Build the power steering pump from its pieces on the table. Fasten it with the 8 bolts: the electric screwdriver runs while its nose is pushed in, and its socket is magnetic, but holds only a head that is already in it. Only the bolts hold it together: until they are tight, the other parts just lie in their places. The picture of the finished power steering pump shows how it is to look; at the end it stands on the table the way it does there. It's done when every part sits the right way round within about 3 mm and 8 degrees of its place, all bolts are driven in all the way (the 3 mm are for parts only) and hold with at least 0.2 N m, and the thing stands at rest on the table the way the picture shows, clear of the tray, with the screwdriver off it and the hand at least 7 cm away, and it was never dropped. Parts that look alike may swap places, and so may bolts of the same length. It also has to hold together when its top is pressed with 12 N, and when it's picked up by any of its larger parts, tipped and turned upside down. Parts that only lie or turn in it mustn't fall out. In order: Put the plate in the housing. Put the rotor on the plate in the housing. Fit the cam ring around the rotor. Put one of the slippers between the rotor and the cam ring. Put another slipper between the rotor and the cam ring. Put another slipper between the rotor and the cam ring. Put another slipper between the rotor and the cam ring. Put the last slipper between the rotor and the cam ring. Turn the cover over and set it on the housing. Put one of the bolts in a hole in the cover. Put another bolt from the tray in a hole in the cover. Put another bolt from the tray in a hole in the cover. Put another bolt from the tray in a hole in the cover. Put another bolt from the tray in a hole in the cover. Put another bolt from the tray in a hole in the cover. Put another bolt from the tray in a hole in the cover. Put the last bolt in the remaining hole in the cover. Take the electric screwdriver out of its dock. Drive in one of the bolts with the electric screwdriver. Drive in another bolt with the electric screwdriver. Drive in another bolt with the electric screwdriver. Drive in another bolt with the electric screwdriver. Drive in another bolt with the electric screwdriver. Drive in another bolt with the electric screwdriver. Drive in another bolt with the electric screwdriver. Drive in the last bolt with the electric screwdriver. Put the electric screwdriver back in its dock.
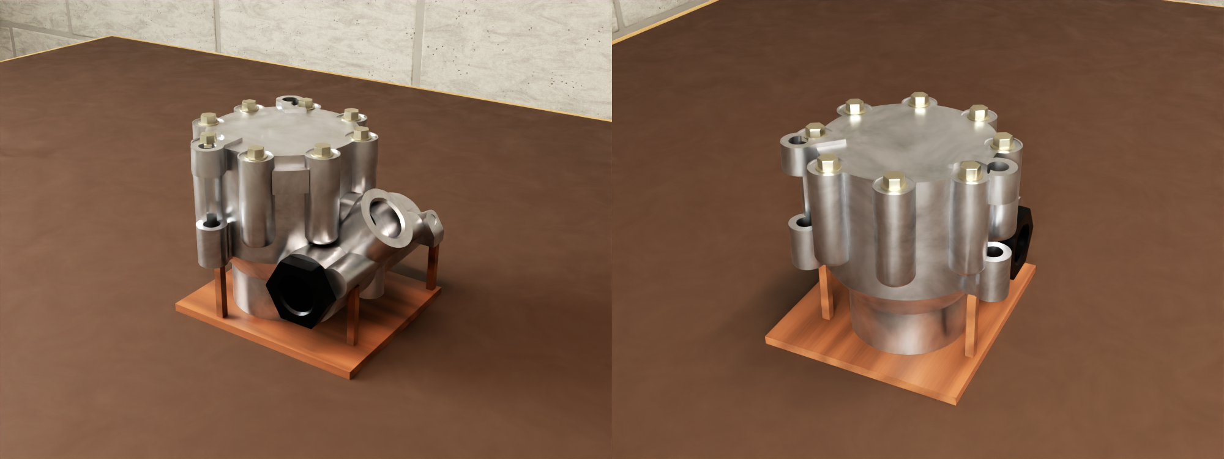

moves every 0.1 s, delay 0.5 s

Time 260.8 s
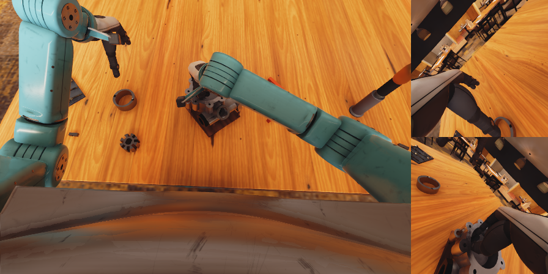C567 R495622341498600506470494595009t515529624i515564625m507543574e569588284 L443601355500600500495500400096t515512623i521394624m504394625e416594278 E503566

Rt500508498i501492498m500500497
Rt500498501i500502501m500500501
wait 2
Ri499505501
Ri499504500
Ri499504500
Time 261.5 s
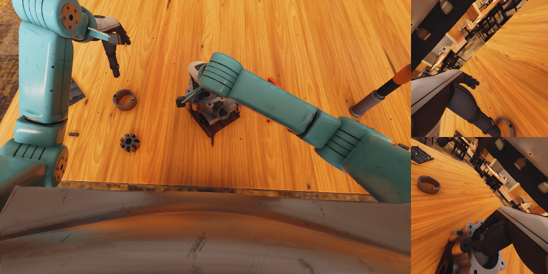C567 R495622341498600506470494595001t515535623i516558624m507543572e569589284 L443601355500600500495500400096t515512623i521394624m504394625e416594277 E503566

Rt500498500
Ri499504501
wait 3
Ri500504500
hold
hold
